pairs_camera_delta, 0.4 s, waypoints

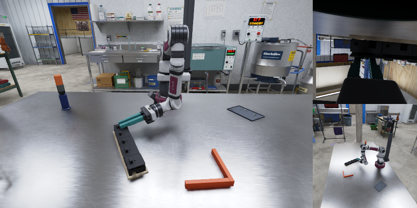R -140 83 641, -89 36 -27, 40 36 -84, 15. Camera 1137, -1 -92 -40

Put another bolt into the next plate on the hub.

position x=+2 y=-5 z=-3 rotation rx=+0.0 ry=+0.0 rz=-0.1 grip=+1
